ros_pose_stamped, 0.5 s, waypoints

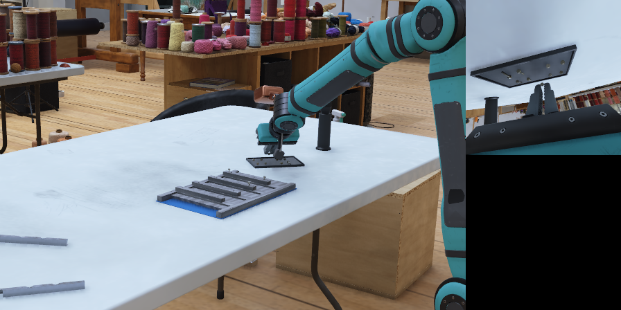R 777 -320 39, 56 -51 -65, 68 74 1, 6. Base. Camera -322 1526 572, 54 -81 -25, -83 -56 2
pose: {position: {x: 0.7766, y: -0.3199, z: 0.0393}, orientation: {x: 0.331, y: 0.847, z: -0.149, w: 0.389}}
gripper: {position: 0.0060}
base: {forward: 0.0000, left: 0.0000, turn_left: 0.000}

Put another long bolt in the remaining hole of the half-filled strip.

pose: {position: {x: 0.7689, y: -0.2322, z: 0.0548}, orientation: {x: 0.491, y: 0.851, z: -0.093, w: 0.163}}
gripper: {position: 0.0004}
